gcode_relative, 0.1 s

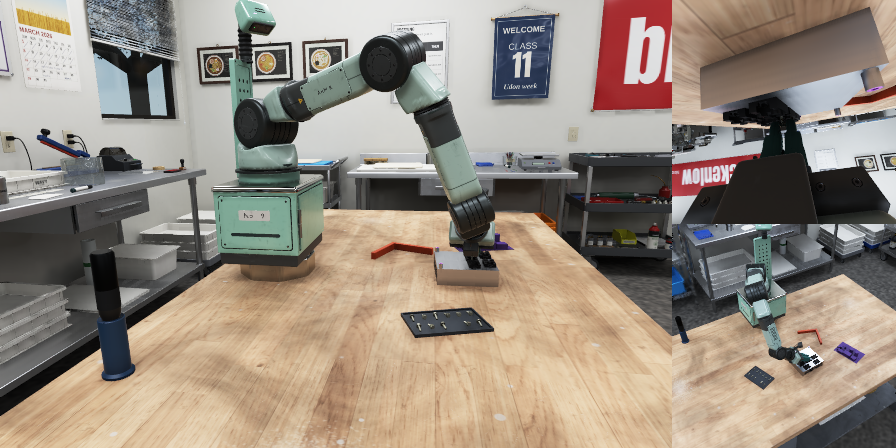R 493 15 71, 11 81 -58, -99 13 -1, 8. Camera 391 -1065 372, -21 95 -22, 98 21 -2

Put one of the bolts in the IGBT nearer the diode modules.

G91 G1 X-0.3 Y-2.0 Z-0.1 A2.6 B-0.3 C0.0 S0.0
